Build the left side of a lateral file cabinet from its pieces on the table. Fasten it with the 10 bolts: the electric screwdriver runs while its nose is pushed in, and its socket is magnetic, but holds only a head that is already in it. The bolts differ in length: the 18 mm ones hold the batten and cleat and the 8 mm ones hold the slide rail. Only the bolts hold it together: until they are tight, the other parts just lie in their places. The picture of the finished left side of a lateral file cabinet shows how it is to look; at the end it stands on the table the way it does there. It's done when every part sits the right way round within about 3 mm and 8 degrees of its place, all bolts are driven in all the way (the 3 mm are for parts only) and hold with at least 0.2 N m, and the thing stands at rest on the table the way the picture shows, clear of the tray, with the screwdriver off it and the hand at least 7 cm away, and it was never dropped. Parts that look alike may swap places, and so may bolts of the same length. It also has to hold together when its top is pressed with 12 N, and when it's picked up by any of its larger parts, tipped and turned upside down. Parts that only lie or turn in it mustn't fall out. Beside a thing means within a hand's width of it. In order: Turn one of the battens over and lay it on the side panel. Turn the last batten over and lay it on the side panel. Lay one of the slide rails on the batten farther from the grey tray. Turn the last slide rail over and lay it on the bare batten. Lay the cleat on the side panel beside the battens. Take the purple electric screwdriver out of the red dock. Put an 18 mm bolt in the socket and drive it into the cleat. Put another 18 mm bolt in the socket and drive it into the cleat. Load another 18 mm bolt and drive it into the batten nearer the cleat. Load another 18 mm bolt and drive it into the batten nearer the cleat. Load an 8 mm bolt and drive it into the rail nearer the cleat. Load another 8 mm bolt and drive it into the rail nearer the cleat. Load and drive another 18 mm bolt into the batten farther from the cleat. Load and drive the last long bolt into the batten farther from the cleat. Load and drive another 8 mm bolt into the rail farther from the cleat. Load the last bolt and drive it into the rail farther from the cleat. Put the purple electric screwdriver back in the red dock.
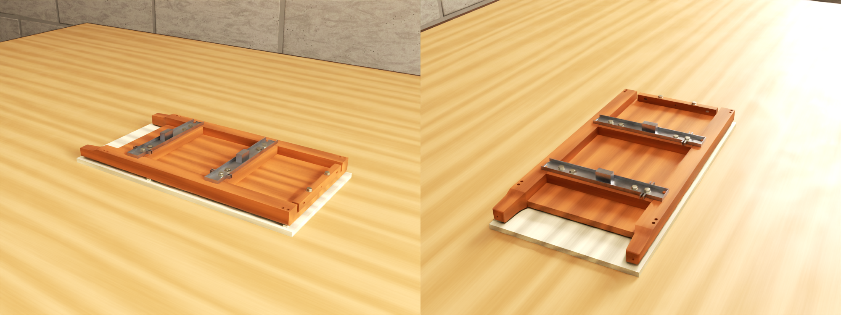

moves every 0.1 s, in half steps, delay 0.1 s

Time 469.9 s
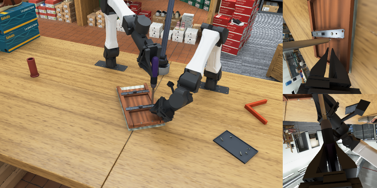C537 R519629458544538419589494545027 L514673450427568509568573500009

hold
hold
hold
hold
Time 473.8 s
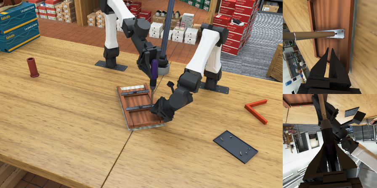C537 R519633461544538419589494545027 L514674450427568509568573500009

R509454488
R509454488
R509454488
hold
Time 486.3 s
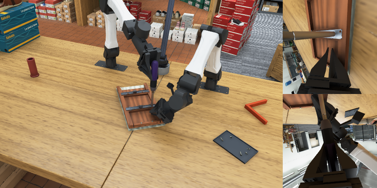C537 R519633461543537418589495545027 L514676450428569509569572500008

R507366489477500483500
R503414503488500491500
R498440505494500496500
R497444503494500496500
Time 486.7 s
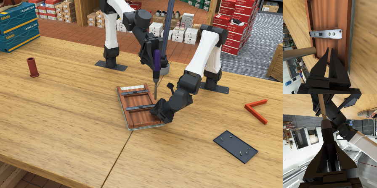C537 R521621459544533417589494545027 L514676450428569509569572500008

hold
hold
hold
hold
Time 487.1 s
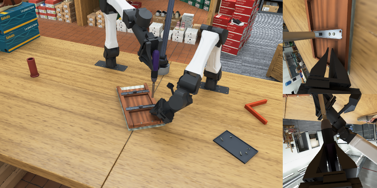C537 R519623461543539419589494545027 L514676450428569509569573500009

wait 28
L517534505502498487500
L510512503502500495500
L509480497497502497500
L517446488490506495500
R515426482479494482500 L536438464473512490500
R527412473474486475500 L561456438453522487500
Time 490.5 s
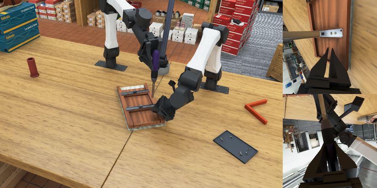C537 R519622461543539419589494545027 L517670449429570509570571496009

R538392463468476465500 L581482424443530482500
R540374458464468458500 L588500426443536478500
R534366464459462457500 L591504429447538476500
R524364479456458460500 L597504431453538474500
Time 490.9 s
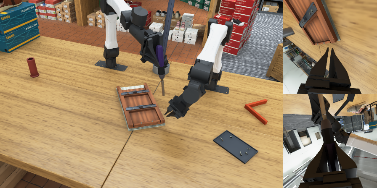C537 R525613455563522425578483560027 L532668435439579496572553456009

R514366493452454466500 L602504434456540471500
R503372503450452473500 L602502440461540469500
R494384513450454480500 L605500448467542467500
R484398521450454486500 L608502453471544466500
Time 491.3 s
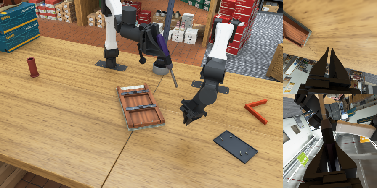C537 R528599454585497447552485584027 L552668422453587486563522425009

R479418524452460492500 L608506457477546466500
R476436523458466496500 L610510458483548464500
R484458521468474499500 L612512462487552464500
R490474514479484501500 L613514466492556465505
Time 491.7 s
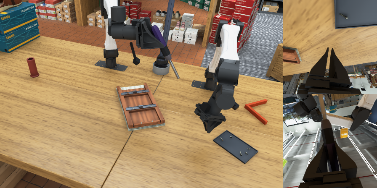C537 R524593458595487472528500596027 L573669414469594484537497407009

R497486510490490501500 L615512472497558463500
R503492503494496500500 L616512473502562463500
R504494501496498499500 L612510479508564468497
R501492497496500499500 L604508482511562471500
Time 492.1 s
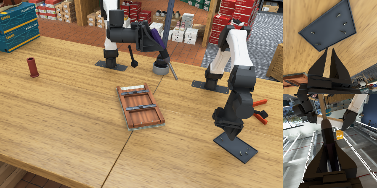C537 R525598459597490479521498598027 L596671408488599491494490401012

R500486500493500498500 L583514489511552477500
R500478500490500497500 L556524495510538486500
L533532499508522493500
L516534503505510496500
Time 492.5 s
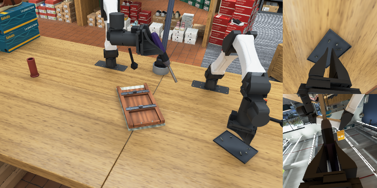C537 R525600458598492480520494598027 L610674405500600499462499407011

L506530504
hold
hold
hold
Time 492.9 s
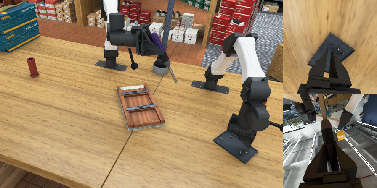C537 R525600458598492480520494598027 L611678406501600500460500408011

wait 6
L503508503
L501512504
L499518504
L503518503
L503518501
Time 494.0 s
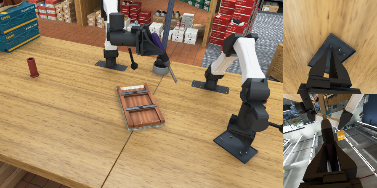C537 R525600458598492480520494598027 L611680406501600500460501408011

L502518499
L503516501
hold
hold
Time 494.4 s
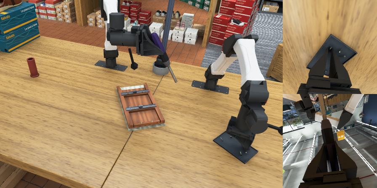C537 R525600458598492480520494598027 L611682406501600500460500408011

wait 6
L501510502504500499489
hold
L503510501
hold
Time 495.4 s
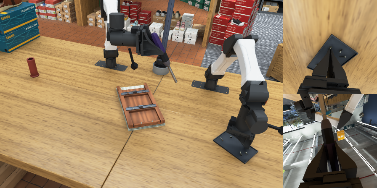C537 R525600458598492480520494598027 L611682406501600501460501408002

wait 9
L500506500
L500486500500500500500
L501462502500496500500
L483454517499472509500
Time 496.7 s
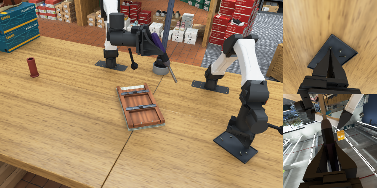C537 R525600458598492480520494598027 L611680407501600502460502408001

L470458534498440518500
L454470548500422523500
L444480556505418526500
L437488561510416528500
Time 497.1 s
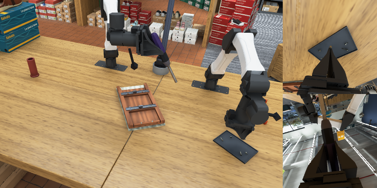C537 R525600458598492480520494598027 L605674414488599500500500400001

L430488561515416529500
L426484560519418529500
L423478559523420528500
L421474558527420529500
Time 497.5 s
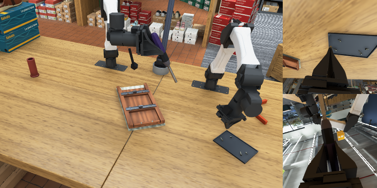C537 R525600458598492480520494598027 L591672426470595499553516417001

L418470557532422529500
L419468552536424530500
L422466549542426528500
L427468545546430528500
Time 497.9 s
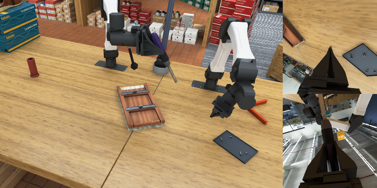C537 R525600458598492480520494598027 L575666437452588500581544463001

L429468545550434527500
L430468542556436525500
L432468537559438523500
L441468530563440522500
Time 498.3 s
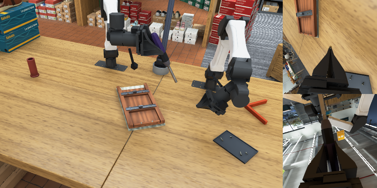C537 R525600458598492480520494598027 L562660446437577505576561521001

L447466525564442519500
L454466519568446518500
L457466517570448517500
L462470513572450517500
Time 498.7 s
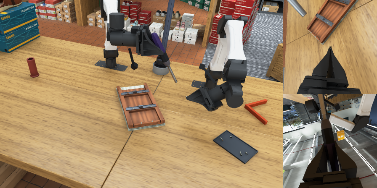C537 R525600458598492480520494598027 L551654450425565511550546573001

L467470514571454515500
L472474510566462512500
L477478508557470511500
L479474506539480509500
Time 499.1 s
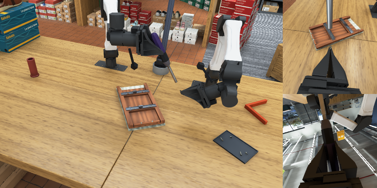C537 R525600458598492480520494598027 L545649453416552515522507597001

L480468505523488505500
L482464504
L485468505
L490476501
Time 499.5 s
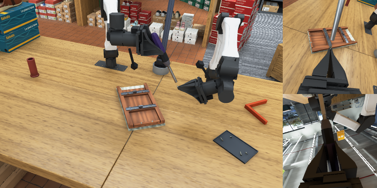C537 R525600458598492480520494598027 L542644454413547516514493599001

hold
hold
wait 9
L497490499
L497484497
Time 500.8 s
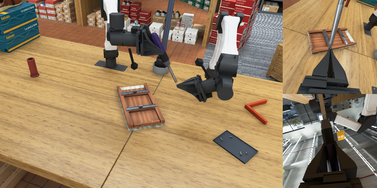C537 R525600458598492480520494598027 L541642454413547516514493599001

L499482496
L499484498
L498486501
L499488498
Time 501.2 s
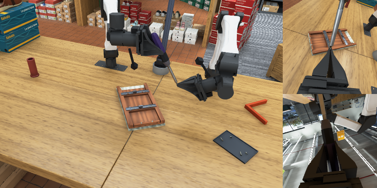C537 R525600458598492480520494598027 L541640453413547516514493599001

L497490499
L492490501
L492492501
L492490501
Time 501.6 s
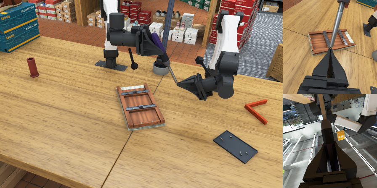C537 R525600458598492480520494598027 L541640453413548516514492599001

L492490501
R501470504 L491488503
R504476505489500498500 L492488503495502498500
R506484504493498498500 L494490502494502494500
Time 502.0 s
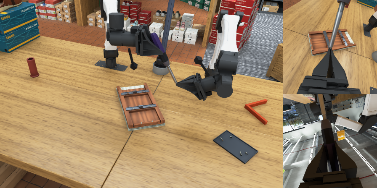C537 R524600458597492479520494598027 L540639453414548516513492599001

R506486504 L494486502494502489500
R506484504493498498500 L494482502493502487500
R504480505 L494480502493502486500
R504478505490498497500 L494482502493502487500
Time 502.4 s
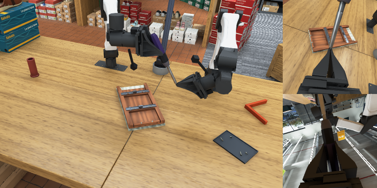C537 R525601458598493480520493598027 L540640453419557515513493599001

R504478505 L494482500495502493500
L494482500
hold
hold
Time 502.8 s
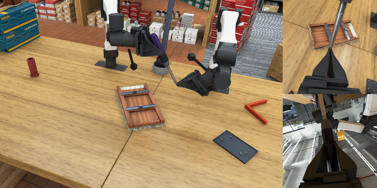C537 R524601458598492480520494598027 L540640453425565514513494599001

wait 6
R506480506493502498500 L492482503
R509482507499510496500 L492478501496502508500
R509482507505518496500 L490474501497502510500
R508482506511526494500
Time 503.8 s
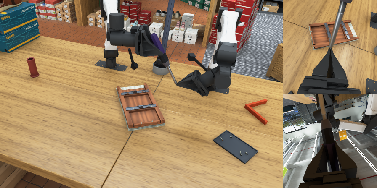C537 R525601458596492475525491597027 L540640453425565514513494599001

R506482506513532493500
R507480508514534493500
R507480508514534493500
R506478506516532490500
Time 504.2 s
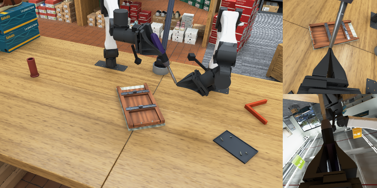C537 R525600458588494452546479586027 L540640453425565514513494599001

R509478507516532490500
R509476507516532490500
R509476507514532491500
R509474507516530490500
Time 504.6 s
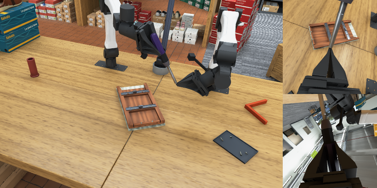C537 R524600457573500431565465568027 L540640453425565514513494599001

R507472508513530489500
R507472508513528489500
R509472507507520491500
R509472507502508493500
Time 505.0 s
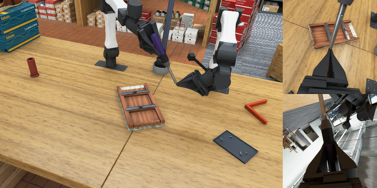C537 R524600456555508417577456546027 L540640453425565514513494599001

R507462508493500492500 L492480503496502508500
R499442504486500490500 L498490501499502503500
R496424501479502488500 L503498501499500498500
R497408503476502485500 L503506501501500496500
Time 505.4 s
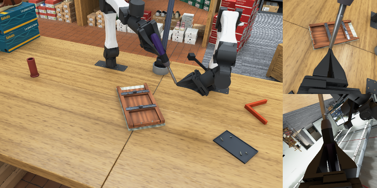C537 R523600456552509415578455543027 L541640453426565513513494599000

R495400504473502484500 L503510503502500495500
R496400506473502484500 L503510503
L503510503
hold
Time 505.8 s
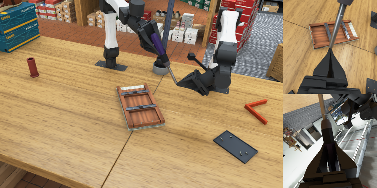C537 R524600456552509415578454543027 L541640453426566513512494599000

hold
hold
R495398504
hold
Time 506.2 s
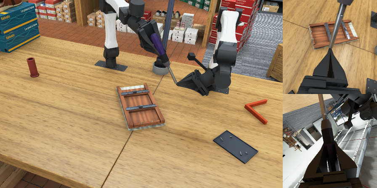C537 R524600456552509415578454543027 L541640453426566513512494599000

R495404504473502484500 L503508501
R498422505479500488500 L501502502500500500500
R499436504481500490500 L500496500499500503514
R502436506481500490500
hold
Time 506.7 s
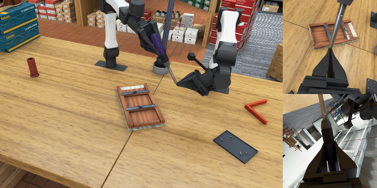C537 R524600456552510415578454543027 L540640453425565513513494599012

R499436504481500490500 L500496500
R499436504
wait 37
L504492499
L520480497
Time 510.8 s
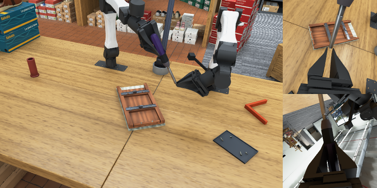C537 R524601456552510415578454542027 L541640453425565513513494599014

R496438501482502492500 L531472493496504499500
R482454492483506500500 L520488484478518493500
R467472484484508510500 L493518479463534486500
R446490475486514520500 L466544472451542481500
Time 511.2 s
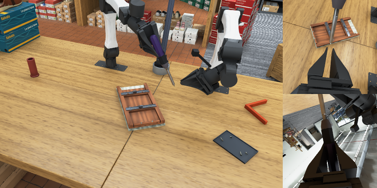C537 R521603455549513414581458540027 L544637452428568513521503598014

R429508468489518529500 L444556469443548482500
R420520467491518535500 L430558472439552484500
R423522470492516532500 L425556474439550484500
R434514477492512526500 L418554474440550486500
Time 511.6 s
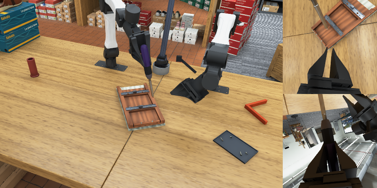C537 R507615451535528411593479530027 L533648446440580506553534578014

R450504484490508520500 L412552474438548486500
R466490487487506511500 L404548475438546488500
R479482488484504504500 L401542478442544491500
R486476490 L409536482449538493500
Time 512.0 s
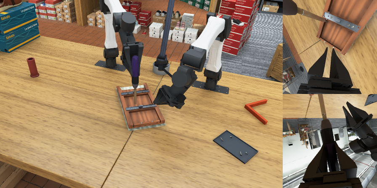C537 R497626451526538411597493525027 L515657442446584489576553538014

R489470493479500495500 L423534487457530494503
L443536495469522496500
L463540498480514497493
L481546500
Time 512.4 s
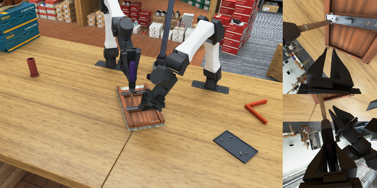C537 R495631452525540412597494525027 L502664440446581478582557508017

L494550500
L499548503
L501540504
hold
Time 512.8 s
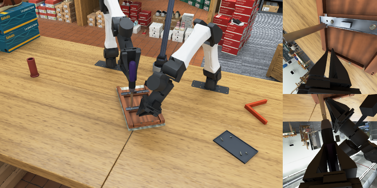C537 R495631452525540412597494524027 L500672440446580476582557505010

L503514501
hold
hold
L501508502
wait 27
R502436487
R499438490
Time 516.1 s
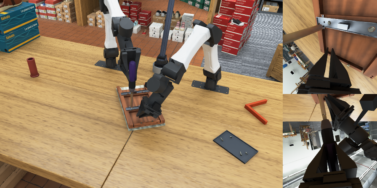C537 R495631452525540412597494524027 L500673440445580476582557505010

R497442491
R497446491
R499448490
R500448489
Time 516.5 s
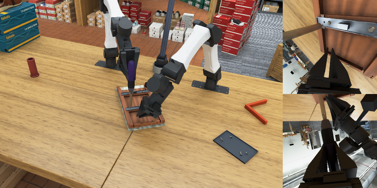C537 R494631453525539411597494524027 L500673440445580476582557505010

R502446489
R503446486
R503446486
R503446486
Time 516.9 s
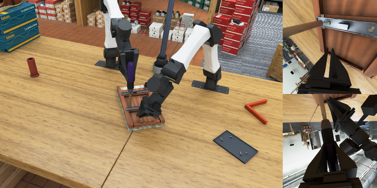C537 R493633453525539411597494524027 L500673440445580476582557505010

hold
hold
hold
hold
